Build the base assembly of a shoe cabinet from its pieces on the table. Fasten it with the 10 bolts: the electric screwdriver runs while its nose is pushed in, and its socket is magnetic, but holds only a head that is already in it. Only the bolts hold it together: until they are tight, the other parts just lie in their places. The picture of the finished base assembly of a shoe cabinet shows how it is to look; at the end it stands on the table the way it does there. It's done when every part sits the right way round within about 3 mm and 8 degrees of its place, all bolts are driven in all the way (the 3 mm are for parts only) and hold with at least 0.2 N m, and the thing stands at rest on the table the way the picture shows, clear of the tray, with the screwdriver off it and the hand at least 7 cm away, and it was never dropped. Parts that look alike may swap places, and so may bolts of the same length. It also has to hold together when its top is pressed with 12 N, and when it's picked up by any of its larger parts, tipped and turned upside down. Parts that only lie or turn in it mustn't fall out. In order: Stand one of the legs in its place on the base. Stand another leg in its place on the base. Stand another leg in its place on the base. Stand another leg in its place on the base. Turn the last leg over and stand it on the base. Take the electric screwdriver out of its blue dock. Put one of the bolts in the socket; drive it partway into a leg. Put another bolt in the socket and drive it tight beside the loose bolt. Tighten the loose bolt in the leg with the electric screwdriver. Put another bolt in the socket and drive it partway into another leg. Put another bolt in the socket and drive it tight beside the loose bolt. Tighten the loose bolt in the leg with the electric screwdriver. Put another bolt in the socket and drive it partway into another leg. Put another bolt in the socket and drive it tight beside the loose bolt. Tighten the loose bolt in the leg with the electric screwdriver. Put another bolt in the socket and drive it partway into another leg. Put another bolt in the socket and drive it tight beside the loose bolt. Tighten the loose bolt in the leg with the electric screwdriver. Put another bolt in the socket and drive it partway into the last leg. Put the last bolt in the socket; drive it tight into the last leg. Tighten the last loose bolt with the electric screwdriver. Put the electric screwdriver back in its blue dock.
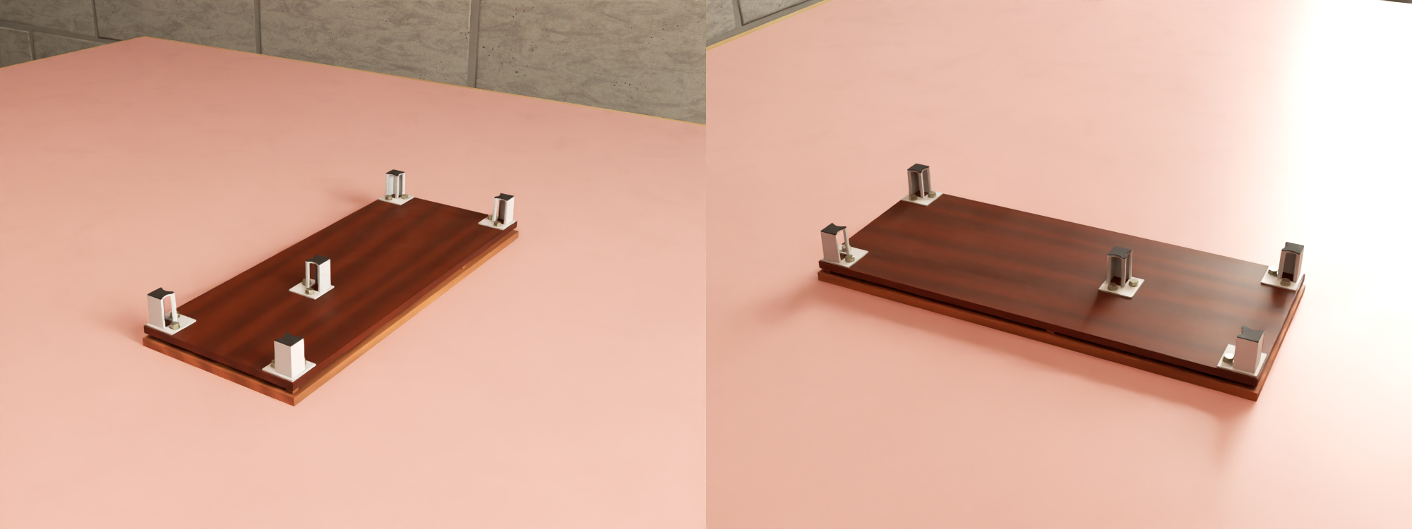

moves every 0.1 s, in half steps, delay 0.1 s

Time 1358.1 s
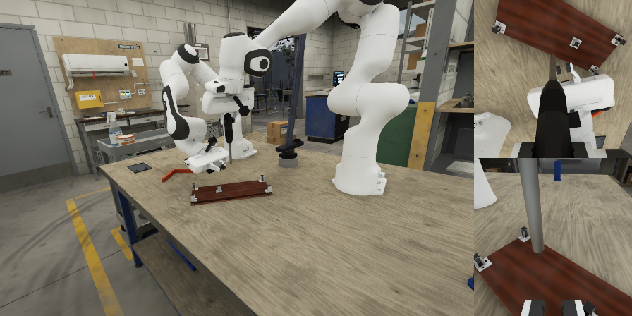C518 R478581468570532436432500426014e428470564 L490535463484596522417499445028e606441468

R500500500 L603536469499488497500
R506504499503498502500 L598536470499488497500
R526512493511494512500 L583538475499490497500
R550518485521490523500 L567540481499492497500
R573524476527488532500 L546536487
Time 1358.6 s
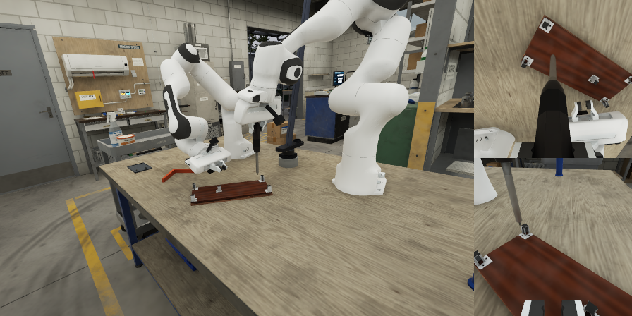C518 R481583467569540440435500424014e432468559 L516545456482596520424499435028e628446478

R582530470528486535500 L529530492498496499500
R578536472524486532500 L514522497
R561538475519490529500 L506514499
R544538483515494521500
R530536491509496515500
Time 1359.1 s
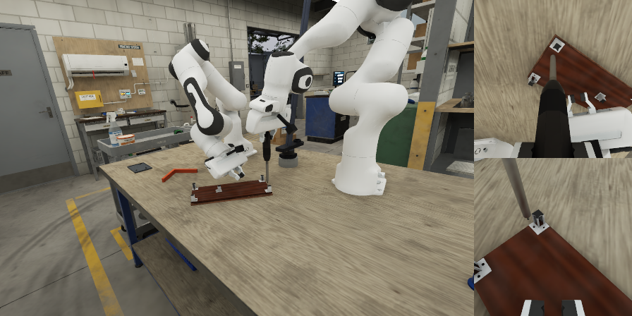C518 R499591460561568459444500417014e446470539 L522552454482597519425499434028e629446477

R514532497
R504526500
R498516499502500501500
R500508500
R500504500
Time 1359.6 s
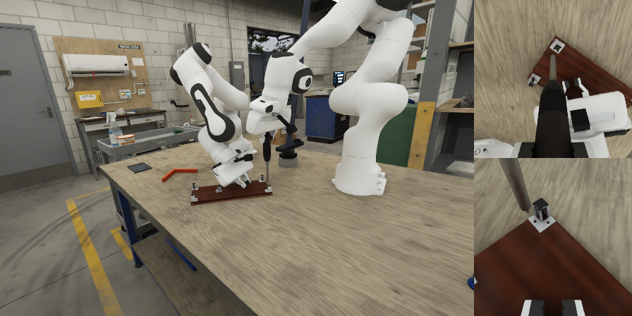C518 R502598460558572462445500417014e446474535 L522552454482597519425499434028e629446477

R500506500
R500506500
R500508500e489514498
hold
R502508501
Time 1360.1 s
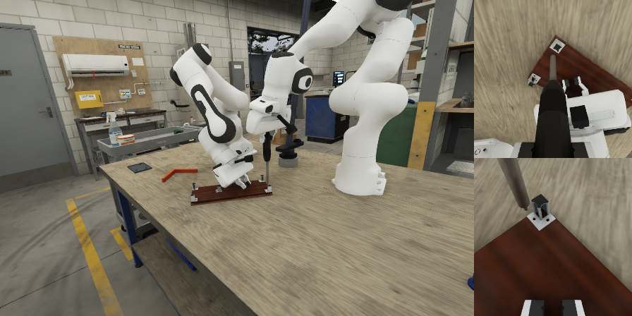C518 R502599460557573462445499417014e445476534 L522552454482597519425499434028e629446477

hold
hold
hold
hold
hold
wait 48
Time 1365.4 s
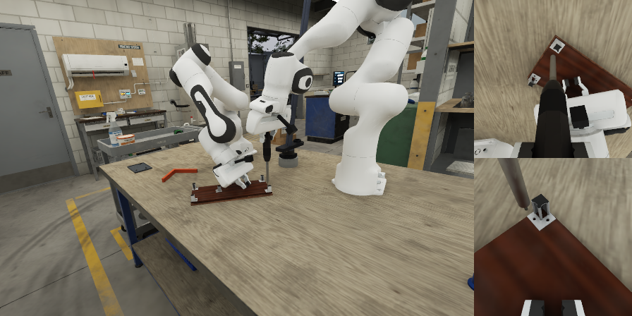C518 R502599460557573462445499417014e445476534 L522552454482597519425499434028e629446477

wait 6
L500502500e496502507
L501514498
L502528497497500501500
L502528497e475494498
L501514498
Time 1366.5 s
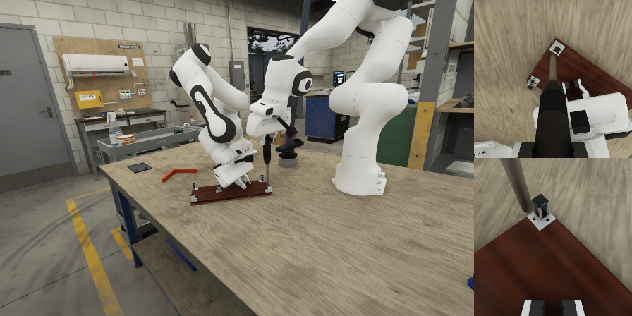C518 R502599460557573462445499417014e445476534 L522556454482597518425498434028e625445477

L500502500
hold
hold
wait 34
L500500500498500499500
L500500500497500501500
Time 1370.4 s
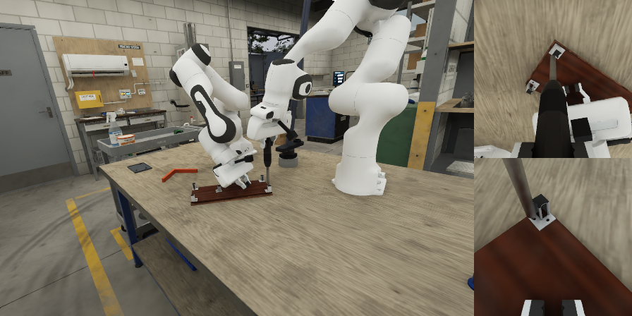C518 R502599460557573462445499417014e445476534 L522557454482597517425498434028e624445477

L500502500497500501500
L502504501
L500506500
L500504500
L501502498
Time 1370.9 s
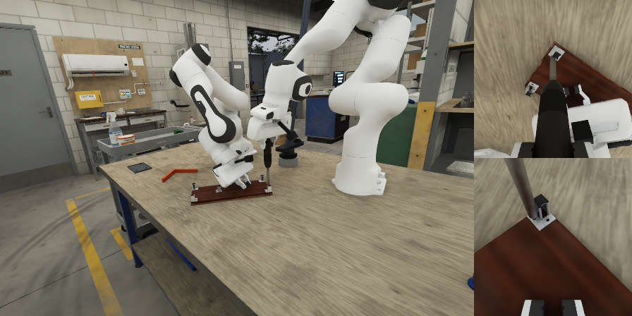C518 R502599460557573462445499417014e445476534 L522558454482597516425497434028e623444477

L501502498
L500502500
L500502500
L500502500
hold
